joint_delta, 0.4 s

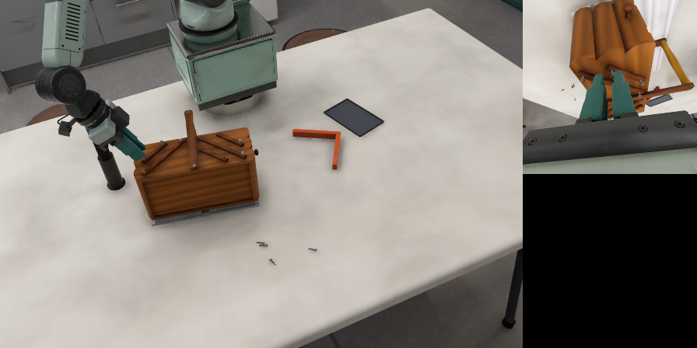R joints 60 45 15 97 11 57 -130, 349 -327 193, 7 43 -90, -97 25 4, 13. Camera 1239 -337 920, -67 22 -70, 39 92 -8

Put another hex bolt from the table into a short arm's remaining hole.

R374439471546540398726557
